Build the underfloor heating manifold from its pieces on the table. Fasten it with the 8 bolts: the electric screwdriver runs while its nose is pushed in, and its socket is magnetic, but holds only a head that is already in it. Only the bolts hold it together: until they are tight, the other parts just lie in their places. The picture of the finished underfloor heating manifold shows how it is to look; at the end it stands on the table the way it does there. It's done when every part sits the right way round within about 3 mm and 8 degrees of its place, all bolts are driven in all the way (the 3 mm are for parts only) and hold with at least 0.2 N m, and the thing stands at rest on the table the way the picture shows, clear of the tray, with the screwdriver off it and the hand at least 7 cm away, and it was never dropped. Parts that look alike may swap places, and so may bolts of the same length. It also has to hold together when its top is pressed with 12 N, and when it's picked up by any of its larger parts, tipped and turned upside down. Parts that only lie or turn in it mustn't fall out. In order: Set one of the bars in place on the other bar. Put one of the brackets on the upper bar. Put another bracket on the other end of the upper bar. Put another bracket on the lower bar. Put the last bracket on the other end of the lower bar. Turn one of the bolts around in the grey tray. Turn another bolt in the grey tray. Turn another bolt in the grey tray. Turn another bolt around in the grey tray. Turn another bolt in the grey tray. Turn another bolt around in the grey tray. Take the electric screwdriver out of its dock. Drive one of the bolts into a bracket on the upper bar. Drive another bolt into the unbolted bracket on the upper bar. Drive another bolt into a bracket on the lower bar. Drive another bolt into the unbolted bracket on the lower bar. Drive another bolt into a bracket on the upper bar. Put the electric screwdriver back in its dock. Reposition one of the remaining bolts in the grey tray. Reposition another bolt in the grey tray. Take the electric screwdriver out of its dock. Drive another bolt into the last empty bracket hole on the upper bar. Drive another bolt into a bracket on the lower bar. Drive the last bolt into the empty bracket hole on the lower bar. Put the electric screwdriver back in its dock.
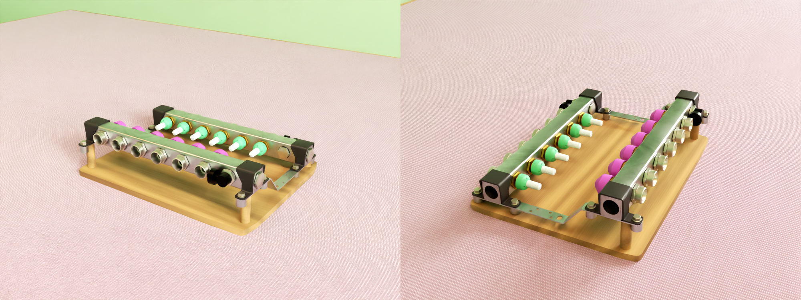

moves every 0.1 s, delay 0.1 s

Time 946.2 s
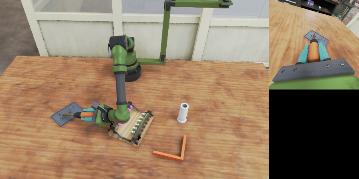C542 R440701426416541535516456588032e484626464

R488506505
R490504504
R491502504
R491500504
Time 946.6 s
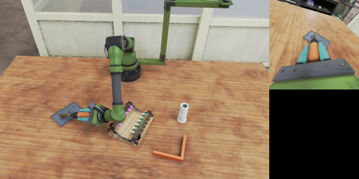C542 R435703428416540536516456588032e480626464

R492500504
R493499504
R495499503
R496499502
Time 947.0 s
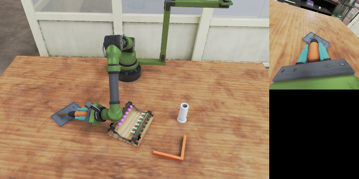C542 R432703430416541535516456588032e479625465

R497500501
R497500501
R498500501
R499500502
